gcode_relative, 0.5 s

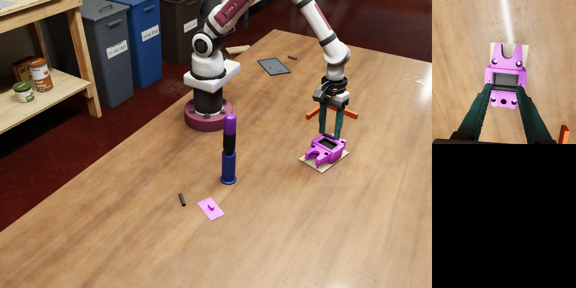R 423 15 852, 11 -3 -99, -95 30 -11, 41. Camera 630 -968 1528, -42 68 -61, 85 53 0

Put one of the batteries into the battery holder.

G91 G1 X-0.5 Y-0.3 Z-8.6 A-0.2 B0.0 C0.4 S31.5
